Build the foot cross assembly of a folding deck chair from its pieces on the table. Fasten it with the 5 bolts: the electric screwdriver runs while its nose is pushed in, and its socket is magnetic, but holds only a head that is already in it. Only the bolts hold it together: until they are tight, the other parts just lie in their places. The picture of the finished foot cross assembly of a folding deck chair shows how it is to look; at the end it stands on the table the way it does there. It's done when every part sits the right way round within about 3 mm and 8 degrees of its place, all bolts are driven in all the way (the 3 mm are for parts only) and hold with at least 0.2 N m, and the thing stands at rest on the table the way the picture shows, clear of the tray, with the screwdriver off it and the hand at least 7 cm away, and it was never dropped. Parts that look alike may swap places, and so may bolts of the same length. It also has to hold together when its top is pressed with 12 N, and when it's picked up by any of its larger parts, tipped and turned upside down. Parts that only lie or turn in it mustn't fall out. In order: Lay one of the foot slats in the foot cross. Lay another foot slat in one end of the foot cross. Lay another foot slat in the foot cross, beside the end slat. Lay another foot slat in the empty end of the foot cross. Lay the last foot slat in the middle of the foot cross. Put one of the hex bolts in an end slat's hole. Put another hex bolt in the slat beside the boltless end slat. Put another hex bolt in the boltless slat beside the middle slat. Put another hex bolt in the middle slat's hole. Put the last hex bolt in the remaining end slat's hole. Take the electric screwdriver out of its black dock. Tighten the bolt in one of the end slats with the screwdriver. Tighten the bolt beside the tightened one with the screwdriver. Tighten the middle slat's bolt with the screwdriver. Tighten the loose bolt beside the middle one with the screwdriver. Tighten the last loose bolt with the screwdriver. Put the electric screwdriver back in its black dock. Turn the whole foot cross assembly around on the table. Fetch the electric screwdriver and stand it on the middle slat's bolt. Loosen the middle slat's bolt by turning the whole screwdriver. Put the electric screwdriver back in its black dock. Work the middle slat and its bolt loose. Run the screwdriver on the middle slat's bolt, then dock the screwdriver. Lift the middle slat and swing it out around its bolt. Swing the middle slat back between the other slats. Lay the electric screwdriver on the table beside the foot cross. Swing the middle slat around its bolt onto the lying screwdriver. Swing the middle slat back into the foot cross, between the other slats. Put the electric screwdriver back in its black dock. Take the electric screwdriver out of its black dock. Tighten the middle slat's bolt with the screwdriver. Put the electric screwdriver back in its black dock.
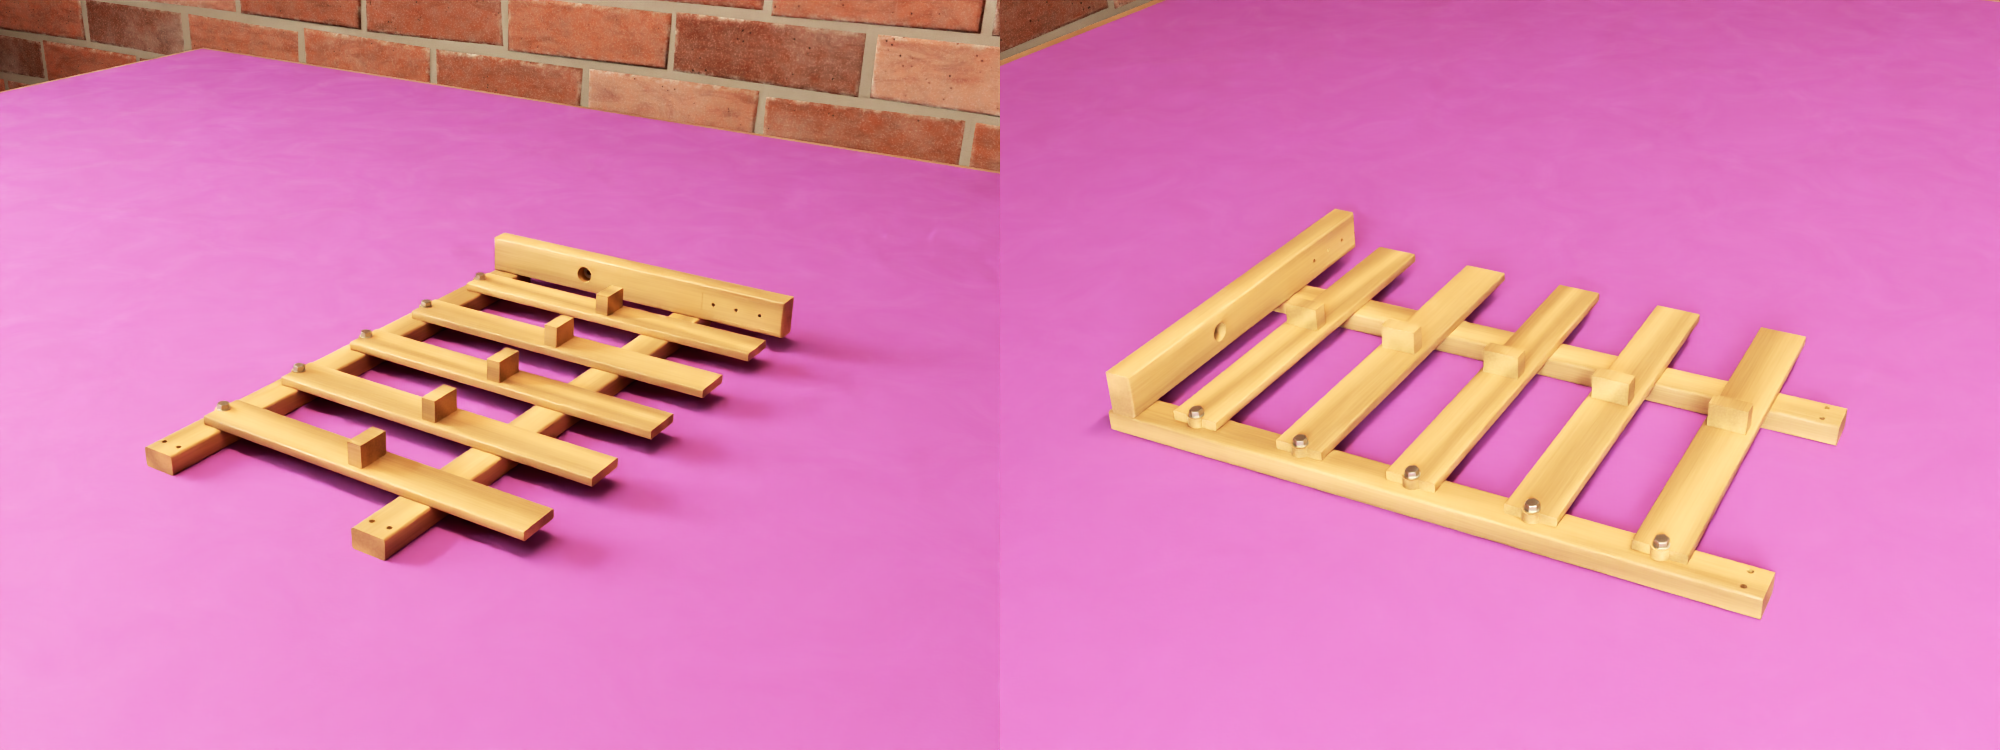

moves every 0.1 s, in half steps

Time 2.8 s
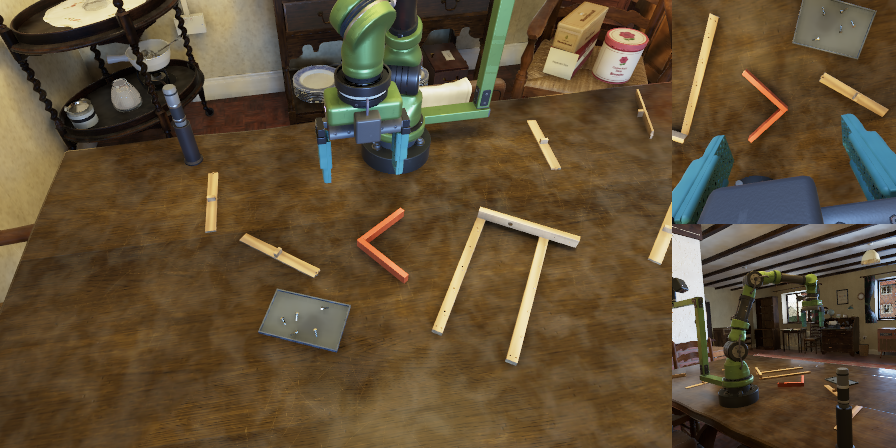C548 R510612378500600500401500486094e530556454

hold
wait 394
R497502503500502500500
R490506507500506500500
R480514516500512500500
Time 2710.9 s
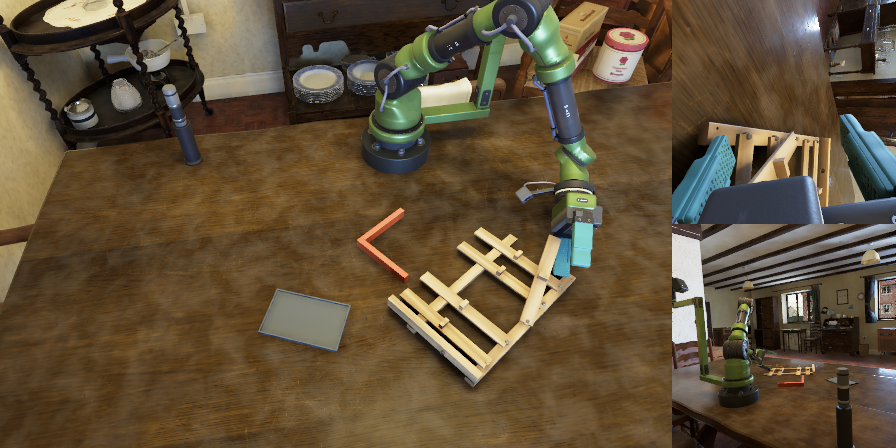C548 R604669373481544412489410457092e576578436

hold
hold
hold
hold
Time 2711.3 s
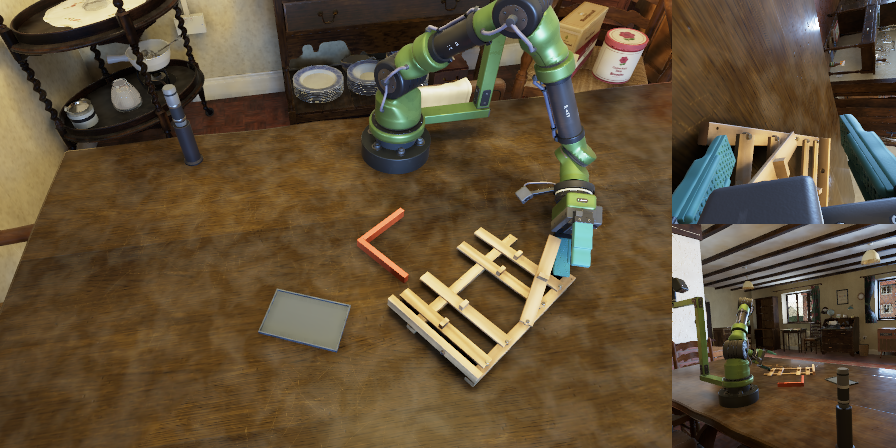C548 R604669373481544412489410457092e576578436

hold
hold
hold
hold
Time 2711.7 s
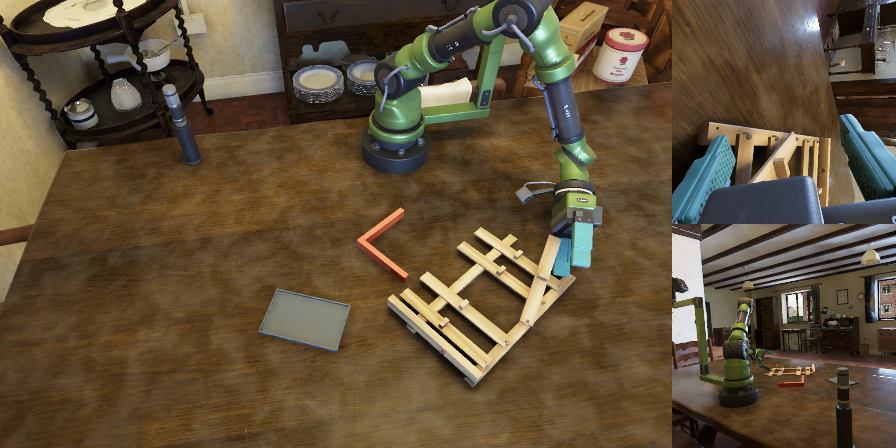C548 R604669373481544412489410457092e576578436

hold
hold
hold
hold
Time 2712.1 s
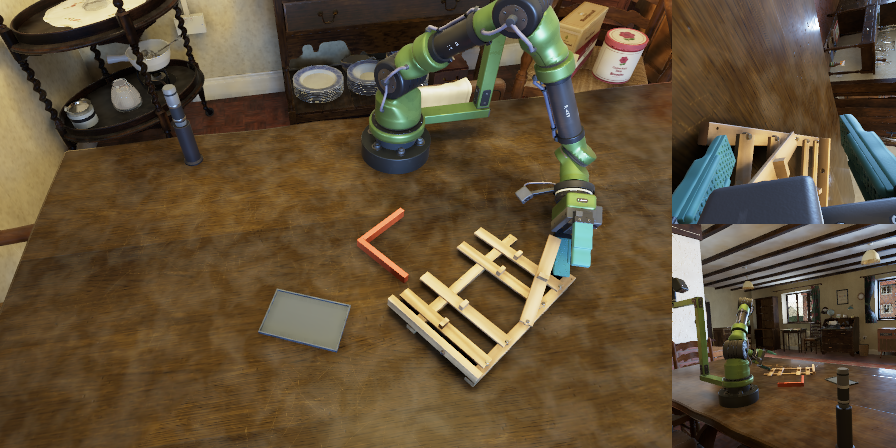C548 R604669373481544412489410457092e576578436

hold
hold
hold
hold
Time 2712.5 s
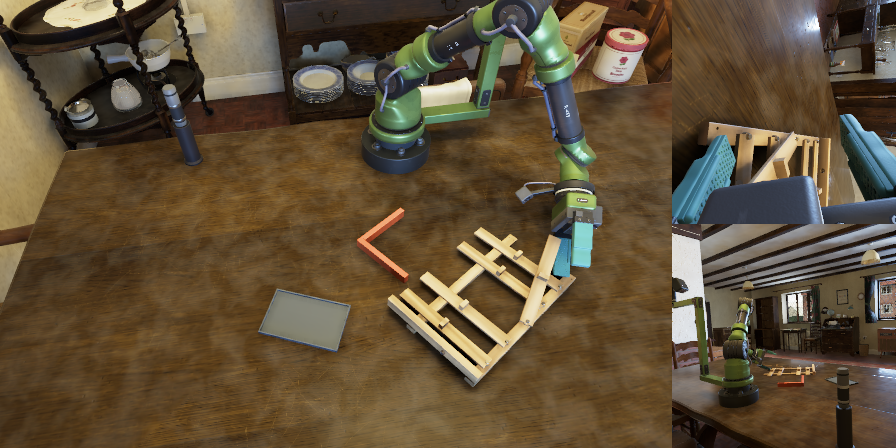C548 R604669373481544412489410457092e576578436

hold
hold
hold
hold
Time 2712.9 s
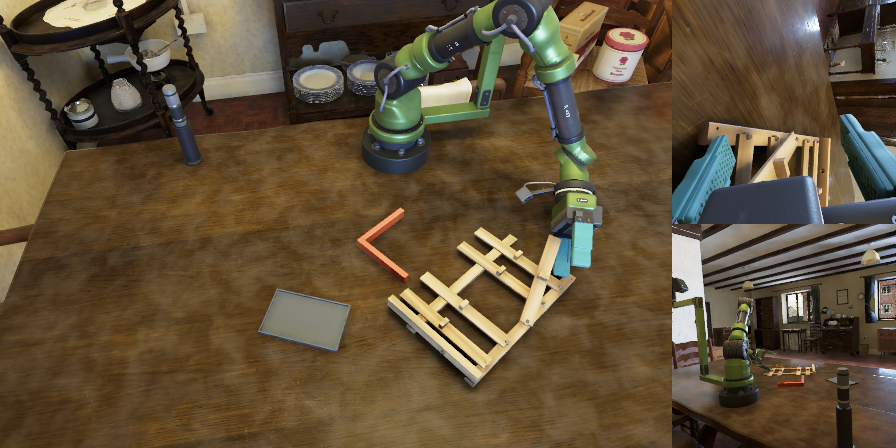C548 R604669373481544412489410457092e576578436

hold
hold
hold
hold
